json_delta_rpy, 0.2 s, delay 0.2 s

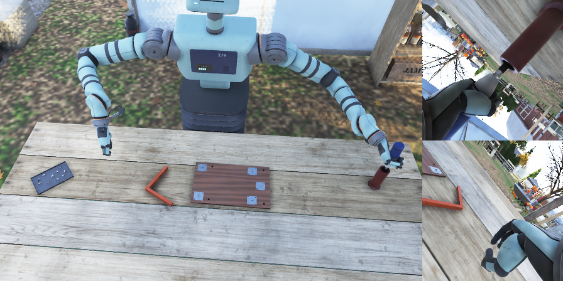R 451 -381 880, 0 0 -100, 99 16 0, 4, tips 15 27 90, 15 52 92, 6 37 62. L 455 729 939, 32 94 -7, -94 33 8, 0, tips 29 -53 85, 17 -32 65, 5 -32 64. Base. Camera 1201 86 1905, -63 -6 -77, -9 100 0

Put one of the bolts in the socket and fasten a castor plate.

{"left": {"position": {"x": 0.8, "y": -0.2, "z": 29.7}, "thumb": {"thumb_x": -0.1, "thumb_y": -1.0, "thumb_z": 0.7}, "middle": {"middle_x": 0.0, "middle_y": 0.4, "middle_z": -1.5}}}
